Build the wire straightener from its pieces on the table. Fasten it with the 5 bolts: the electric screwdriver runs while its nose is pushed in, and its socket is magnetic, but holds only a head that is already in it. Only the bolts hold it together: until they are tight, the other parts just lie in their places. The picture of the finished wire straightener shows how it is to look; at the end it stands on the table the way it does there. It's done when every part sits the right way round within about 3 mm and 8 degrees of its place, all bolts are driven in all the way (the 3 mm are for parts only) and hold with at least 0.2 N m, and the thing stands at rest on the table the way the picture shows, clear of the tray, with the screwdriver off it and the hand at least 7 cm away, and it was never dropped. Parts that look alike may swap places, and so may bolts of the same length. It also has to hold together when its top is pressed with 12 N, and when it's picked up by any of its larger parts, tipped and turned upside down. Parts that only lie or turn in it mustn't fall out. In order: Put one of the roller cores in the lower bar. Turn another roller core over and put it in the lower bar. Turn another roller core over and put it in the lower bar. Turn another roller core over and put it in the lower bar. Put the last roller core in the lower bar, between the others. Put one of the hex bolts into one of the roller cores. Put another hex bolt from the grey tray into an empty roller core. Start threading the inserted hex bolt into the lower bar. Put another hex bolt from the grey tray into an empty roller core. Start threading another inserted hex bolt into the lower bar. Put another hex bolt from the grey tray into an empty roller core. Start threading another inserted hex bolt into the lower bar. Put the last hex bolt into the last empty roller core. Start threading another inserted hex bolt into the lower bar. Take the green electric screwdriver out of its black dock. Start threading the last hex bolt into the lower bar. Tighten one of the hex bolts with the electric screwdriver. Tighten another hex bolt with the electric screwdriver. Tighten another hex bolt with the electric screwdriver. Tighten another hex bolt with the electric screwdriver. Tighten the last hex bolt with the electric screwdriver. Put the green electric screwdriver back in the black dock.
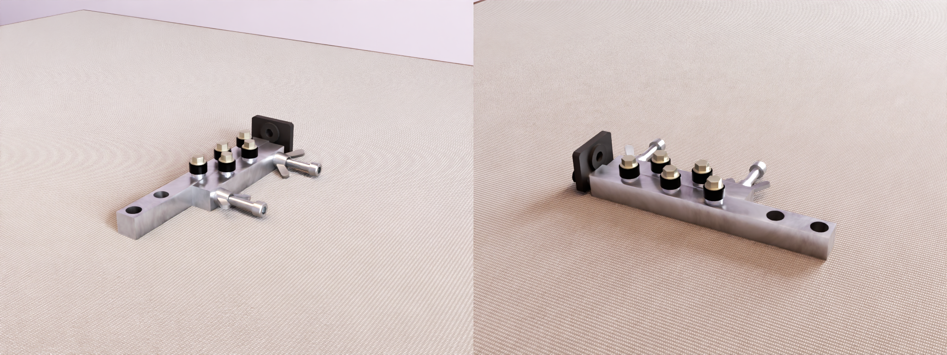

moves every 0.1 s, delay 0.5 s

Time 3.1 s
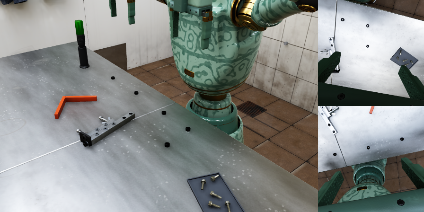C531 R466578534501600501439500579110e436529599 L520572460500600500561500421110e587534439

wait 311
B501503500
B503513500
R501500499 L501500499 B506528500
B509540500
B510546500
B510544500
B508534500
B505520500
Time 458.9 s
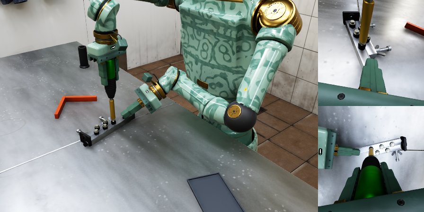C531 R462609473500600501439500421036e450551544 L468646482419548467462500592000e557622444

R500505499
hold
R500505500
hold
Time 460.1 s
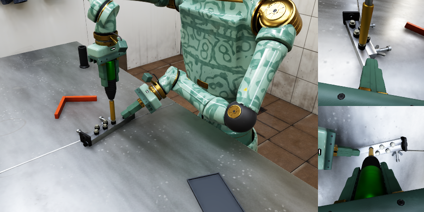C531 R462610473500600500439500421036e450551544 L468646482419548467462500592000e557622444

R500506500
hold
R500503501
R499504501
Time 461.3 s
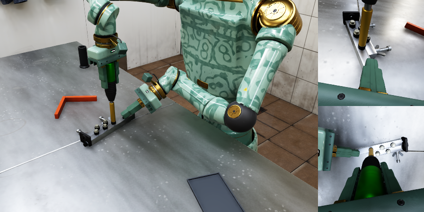C531 R462612473500600500439500421037e449552544 L468646482419548467462500592000e557622444

hold
hold
hold
R500505500
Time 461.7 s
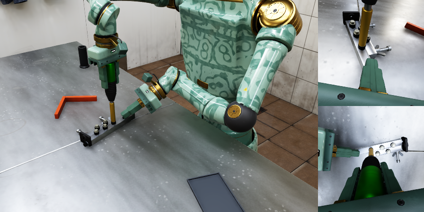C531 R462612473500600500439500421037e449552544 L468646482419548467462500592000e557622444

hold
hold
hold
hold
hold
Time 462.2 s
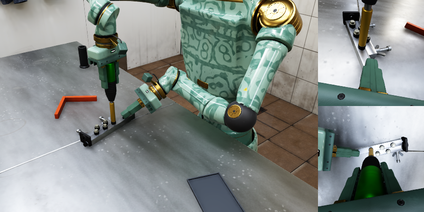C531 R462612473500600500439500421037e449552544 L468646482419548467462500592000e557622444

hold
hold
hold
hold
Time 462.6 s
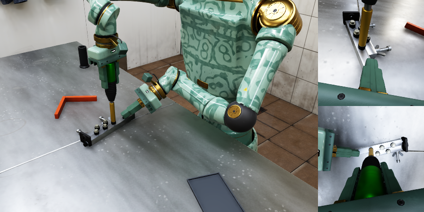C531 R462612473500600500439500421037e449552544 L468646482419548467462500592000e557622444

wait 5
R499503500
R499499500
R500495500
R500493500
R499487502
R497480504
R491480509
R484481516 L501506500
R476483525
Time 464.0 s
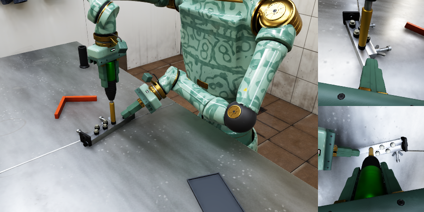C531 R462610473500600500439500421037e449551544 L468646482419549467462500592000e558622444

R471485531 L501507500
R468487535
R467488538
R467489540
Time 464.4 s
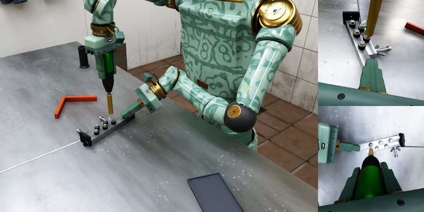C531 R458602477500600500439500421037e448547548 L468646482419549467462500592000e557622444

R468490541
R469490542
R471490544
R473490544
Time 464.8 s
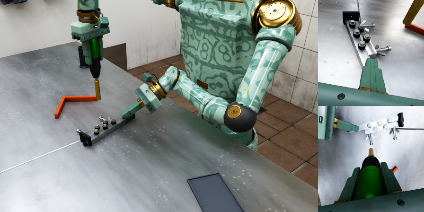C531 R444597491500600500439500421037e443543564 L468646482419549467462500592000e558622444

R475491545
R477491546
R479491547
R481492548
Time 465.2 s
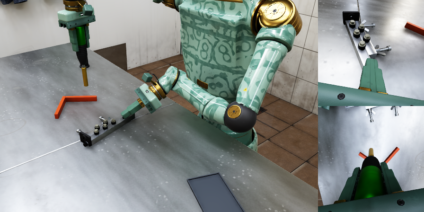C531 R431593509500600500439500421037e441542581 L468646482419549467462500592000e558622444

R482494549e510500537
R484496550
R485496551
R487497552
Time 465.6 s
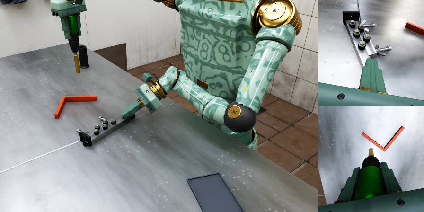C531 R421589529500600500439500421037e443542598 L468646482419549467462500592000e558622444

R489497552
R491498551
R492498551
R494498552
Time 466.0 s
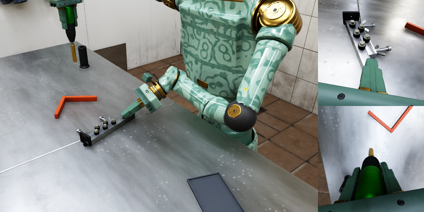C531 R414587551500600500439500421037e447543614 L468646482419549467462500592000e558622444

R497497554
R499500552
R500502548
R500502539
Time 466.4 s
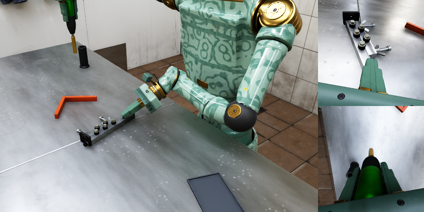C531 R410587573500600499439500421037e454549628 L468646482419549467462500592000e558622444

R501503529
R501505518
R499505509
R499503503
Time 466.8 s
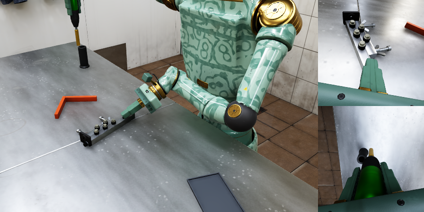C531 R409587595500600499439499421036e461558638 L468646482419549467462500592000e558622444

hold
hold
hold
hold
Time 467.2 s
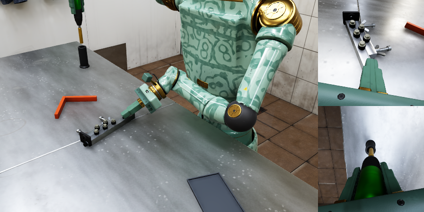C531 R410589604500600499439500421036e464563641 L468646482419549467462500592000e558622444

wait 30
R499500500 L501504500
R499501501 L500498500
R499504501500500499500 L500491500
R500507501 L501483499
R500512502 L506481495501500497500
R500517502 L511481488503500493500
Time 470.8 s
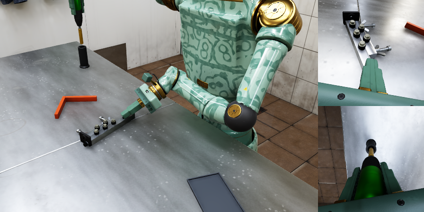C531 R409590604500600500439500421036e464564642 L468646482419549467462500592000e558622444

R500522501 L518484479505500488500
R501527500e506505505 L527487470507500482500
R502530499499500500500 L534490464508500478500e517484474
R502530500e506505505 L538492461509500476500
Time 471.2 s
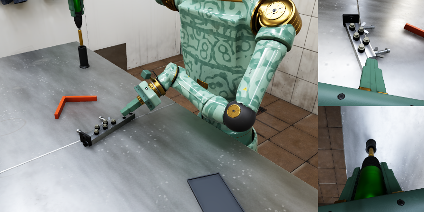C531 R409593604501600500439500421036e464565642 L468642482420551467462500593000e557621443

R501527500 L537494459509500475514e516477470
R501519500e503499502 L536491457510499475510
R501514501 L537494458510499475508e515468470
R500506501e500497501 L538491459510499475500
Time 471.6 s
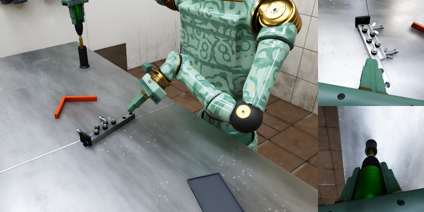C531 R409604605501600500439500421036e467568644 L477635472433569472462500593000e563615435

R500506500 L536495461509500476512
R500502500 L531492465508500479500
L526495473507500483500
R500500501 L517496481504499488500
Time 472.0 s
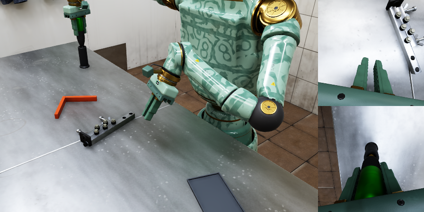C531 R409615605501600499439500421036e468570645 L492632454461591484463501593015e572603422

L510498489502499493500
L505499496501500497500
hold
hold
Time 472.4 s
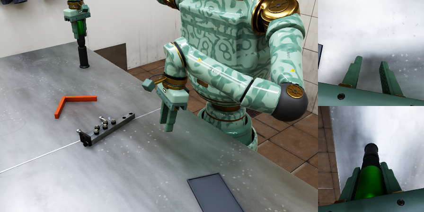C531 R409617605501600499439500421036e468570645 L507629439492600496463500593034e578591415

hold
R500501501501500500520 L500499500
hold
hold
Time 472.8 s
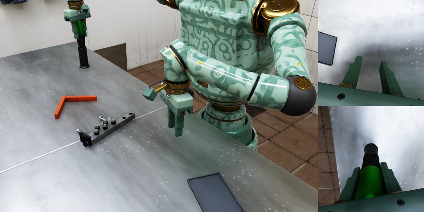C531 R409617605502600499439500421036e468570645 L511629435500600500463500593034e578589414

hold
R501497501
R500494501
R500488501
R501479500
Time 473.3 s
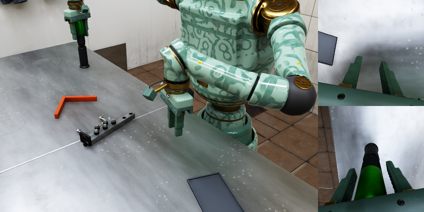C531 R409618605502600499439500421056e468569645 L510628435500600500463500593034e578588414

R501472500
R500466500
R500464500
R500466500
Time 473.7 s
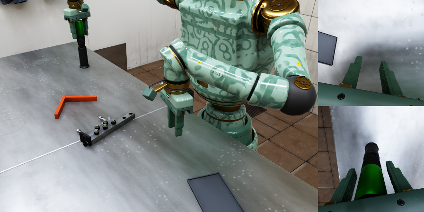C531 R409615605502600499439500421056e468569645 L510628435500600500463500593034e578588414

R500472500
R500481500
R501489500
hold
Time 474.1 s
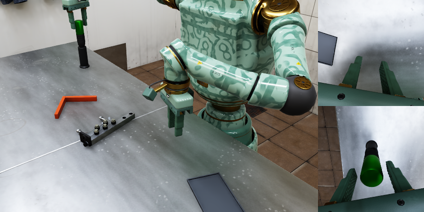C531 R409601605501600499439500421056e466566644 L511628435500600500463500593034e578588414

hold
hold
hold
hold
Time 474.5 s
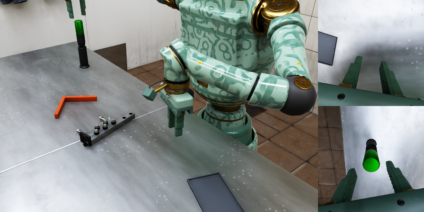C531 R409592605502600499439500421056e465563642 L511628435500600500463500593034e578588414

hold
hold
hold
hold
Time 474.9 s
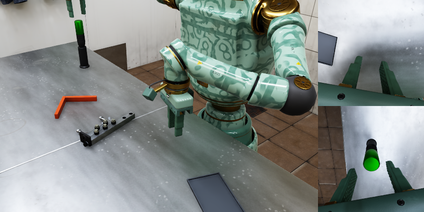C531 R409592605502600499439500421056e465563642 L511628435500600500463500593034e578588414

hold
hold
hold
hold
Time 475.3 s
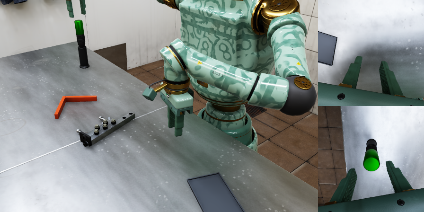C531 R409592605502600499439500421056e465563642 L511628435500600500463500593034e578588414

done
